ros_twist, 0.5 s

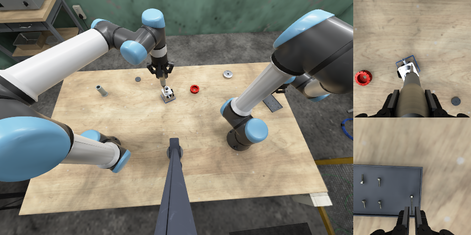R 384 -726 57, 0 1 -100, 91 41 0, 8. L 386 46 280, 0 0 -100, 0 100 0, 37. Camera -103 -4 839, 38 -2 -92, -6 -100 0

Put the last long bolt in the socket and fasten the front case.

right_twist: {linear: {x: 0.000, y: 0.000, z: 0.000}, angular: {x: 0.00, y: 0.00, z: 0.00}}
right_gripper: {position: 0.009}
left_twist: {linear: {x: 0.000, y: 0.000, z: -0.025}, angular: {x: 0.00, y: 0.00, z: 0.00}}
left_gripper: {position: 0.028}
